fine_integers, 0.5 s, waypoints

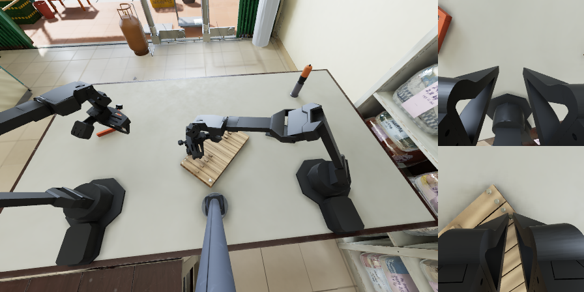R 234 93 37, -7 32 -95, 98 21 0, 6. L 302 342 149, 1 0 -100, -49 -87 -1, 34. Head -6 60. Camera -94 -7 652, 50 -5 -87, -10 -100 0
23429,9307,3735,-18086,-22277,-3023,606,30226,34152,14924,-30360,7863,-134,3367,-986,10465

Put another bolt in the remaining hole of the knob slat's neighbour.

23480,9107,3511,-17101,-21439,-4165,167,30229,34151,14923,-30350,7892,-96,3342,-981,10464
